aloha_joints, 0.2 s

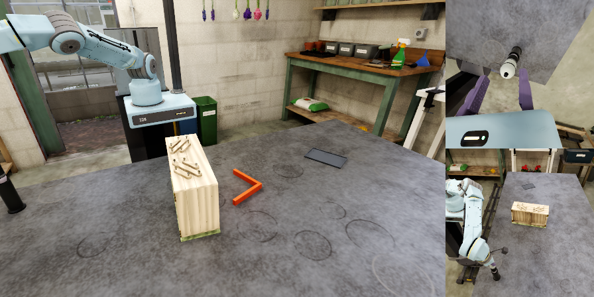R joints 35 64 -52 56 31 99 40, 496 -521 266, 23 13 -97, 50 -86 0, 55. Torso joints 586. Base. Camera 1273 -111 521, -81 34 -48, 40 92 -2
[0.605, 1.117, -0.909, 0.975, 0.534, 1.730, 0.703, 0.76, 0.586, 0.000, 0.000, 0.000]

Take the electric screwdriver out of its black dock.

[0.572, 1.130, -0.926, 1.086, 0.604, 1.656, 0.656, 0.76, 0.588, 0.000, 0.000, 0.000]
